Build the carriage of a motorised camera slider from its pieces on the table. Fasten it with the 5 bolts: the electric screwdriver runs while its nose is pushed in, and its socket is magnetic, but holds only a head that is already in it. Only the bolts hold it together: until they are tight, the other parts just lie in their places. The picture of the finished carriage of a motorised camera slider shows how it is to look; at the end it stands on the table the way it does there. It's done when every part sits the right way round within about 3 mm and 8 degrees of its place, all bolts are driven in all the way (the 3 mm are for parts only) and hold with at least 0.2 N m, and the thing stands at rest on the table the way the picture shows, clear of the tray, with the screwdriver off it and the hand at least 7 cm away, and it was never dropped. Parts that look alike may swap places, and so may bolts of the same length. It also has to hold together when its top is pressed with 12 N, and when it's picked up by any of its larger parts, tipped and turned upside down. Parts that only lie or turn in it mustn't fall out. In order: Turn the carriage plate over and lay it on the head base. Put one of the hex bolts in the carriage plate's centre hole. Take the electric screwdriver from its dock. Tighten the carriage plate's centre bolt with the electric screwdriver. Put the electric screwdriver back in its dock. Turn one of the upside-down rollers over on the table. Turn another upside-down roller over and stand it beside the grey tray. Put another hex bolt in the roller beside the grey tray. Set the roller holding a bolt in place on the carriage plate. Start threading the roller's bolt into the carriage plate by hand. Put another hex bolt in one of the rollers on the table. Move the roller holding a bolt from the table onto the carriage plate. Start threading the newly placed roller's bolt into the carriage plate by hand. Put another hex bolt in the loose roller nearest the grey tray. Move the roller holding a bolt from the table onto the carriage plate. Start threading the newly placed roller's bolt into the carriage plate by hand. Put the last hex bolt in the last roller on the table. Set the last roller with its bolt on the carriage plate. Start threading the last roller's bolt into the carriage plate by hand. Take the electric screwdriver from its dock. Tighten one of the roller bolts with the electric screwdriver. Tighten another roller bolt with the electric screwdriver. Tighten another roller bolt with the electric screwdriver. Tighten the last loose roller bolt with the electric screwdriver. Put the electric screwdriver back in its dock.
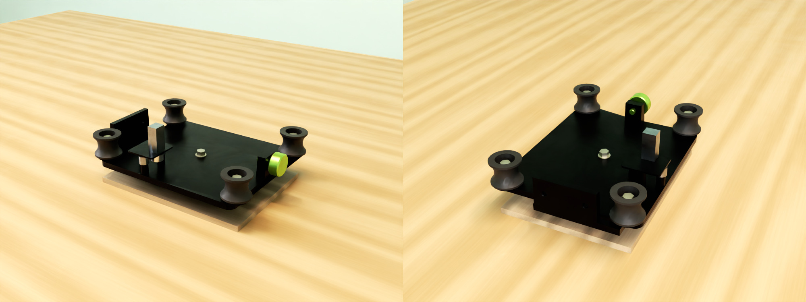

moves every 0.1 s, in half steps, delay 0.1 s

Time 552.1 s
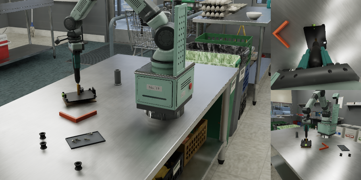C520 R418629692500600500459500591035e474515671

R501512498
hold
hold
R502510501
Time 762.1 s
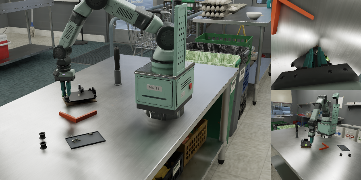C520 R408660666500600500400500501015e456536655

R534504408500462500500
R537504405500462500500
R535504406500462500500
R533506405500462500500
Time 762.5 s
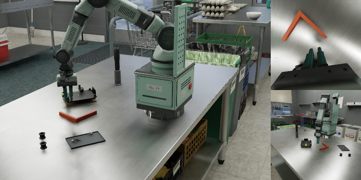C520 R415661648500600501403500475015e458533645

R533506405498460499500
R532506407498462499500
R530506407501462498500
R528506406500462500500
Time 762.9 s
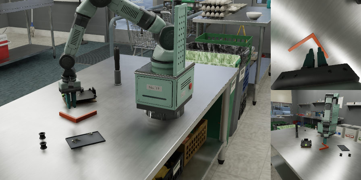C520 R421662628500600500414500449015e461533634

R530506409500460500500
R531506409500462500500
R532506407500462500500e514508454
R532506407500460500500
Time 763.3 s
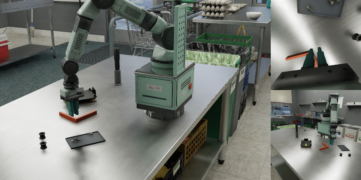C520 R427664609500600500431500428015e464534623

R529506411500460500500
R529506411500462500500
R531506411500462500500
R532506416500462500500
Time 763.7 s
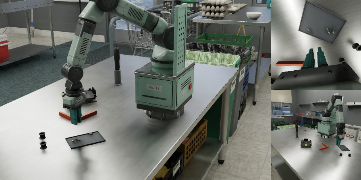C520 R433665591500600501453501412015e467536614

R530512421498464499500
R522520440500472500500
R513528462500482500500
R506532481
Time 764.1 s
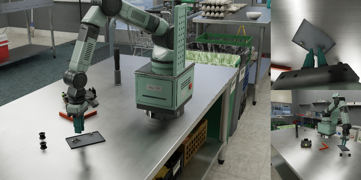C520 R439668576500600501475501403015e470541606

R501522498
hold
R500500500
hold
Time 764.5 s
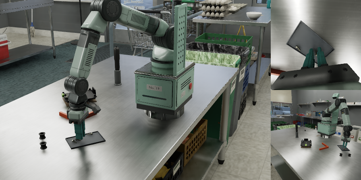C520 R439672575500600500476500403015e469543605

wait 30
R499502502
R497510503
R497516503
R499516502
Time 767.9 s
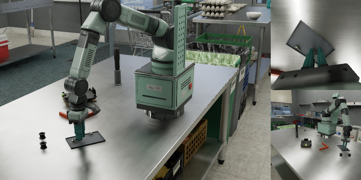C520 R439673575500600500476500403015e468545605

R499514502
R500510500
R500508500
R500504500
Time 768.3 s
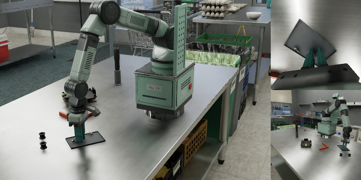C520 R439676576500600500476500403015e468546605

hold
R500500500500500500495
hold
hold
R500500500500500500497
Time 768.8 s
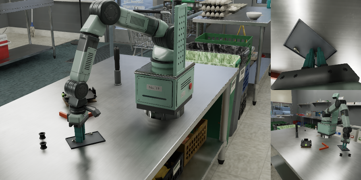C520 R439676576500600500476500403010e468547605

hold
R500500500500500500497
hold
hold
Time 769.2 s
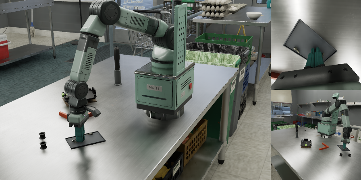C520 R439676576500600500476500403004e468547605

R500500500500500500505
hold
hold
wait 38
R504496499
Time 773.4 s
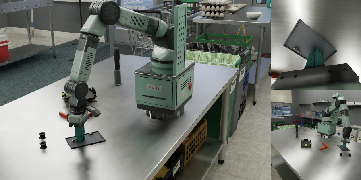C520 R439676576500600500476500403004e468547605

R510488501
R521488500
R534494500
R536506498
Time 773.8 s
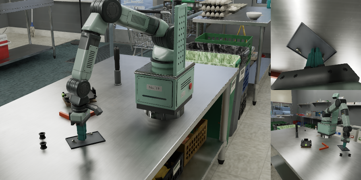C520 R443674576500600500476500403004e470544604

R521512500
R508512500
R500506500
hold
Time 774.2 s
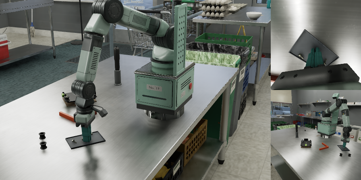C520 R446676575500600500476500403004e471544602

hold
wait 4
R500502500500500500514
R500502500500500500511
hold
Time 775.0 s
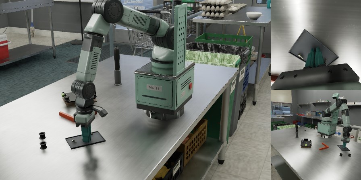C520 R446676576500600501476501403018e471545602

hold
R500498500
R496492501498500493500
R489484503496500484500
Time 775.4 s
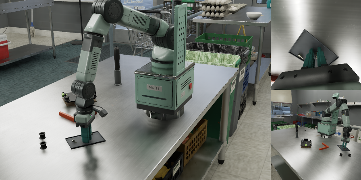C520 R445676575501600500476500403015e470544603

R482480505494500477500
R484480504493500473500
R489486503493500467500
R496492501490500464500
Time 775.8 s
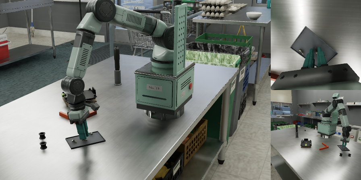C520 R442672576520598496476501403015e460547615

R498498501491500462500
R498498501491500462500
R498498499491500462500
R500498500491500462500
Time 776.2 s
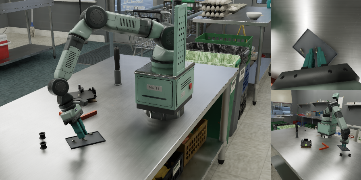C520 R442671576545589490476501403015e452559625

R500498500491500462500
R498498501491500462500
R498498501491500462500
R500500500492500464500
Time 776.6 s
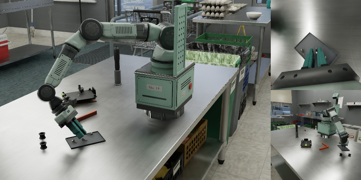C520 R441671577567573484477500403015e448575628

R500500500492500470500
R500500500494500479500
R500500500497500489500
hold
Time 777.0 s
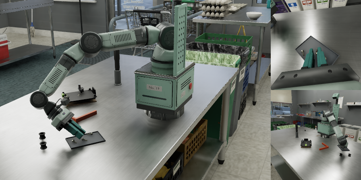C520 R441670577578560481477500403015e448587628

hold
hold
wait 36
R501504498
R502510499
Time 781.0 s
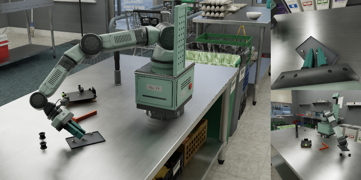C520 R441671577578560481477500403015e448587628

R502512499
R500510500
R498510499
R498510499
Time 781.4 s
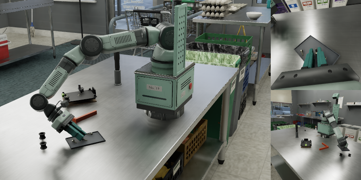C520 R442673576578560481477500403015e448589628

hold
hold
R502502501500500500495
hold
hold
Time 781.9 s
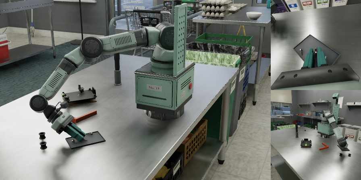C520 R442673576578560481477500403015e448590627

R500502500500500500497
hold
R500502500500500500497
hold
